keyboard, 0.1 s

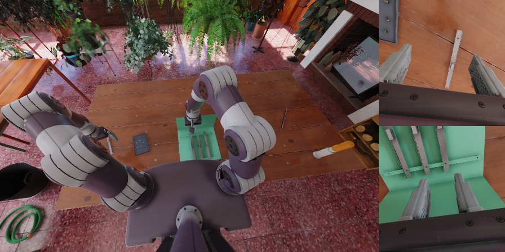R 21 710 394, 1 100 0, -99 1 -12, 40. L -492 703 294, 1 100 1, -91 1 -42, 94. Base. Camera 1590, 0 87 50, 100 0 0

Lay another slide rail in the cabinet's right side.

L> a9 f1 s3
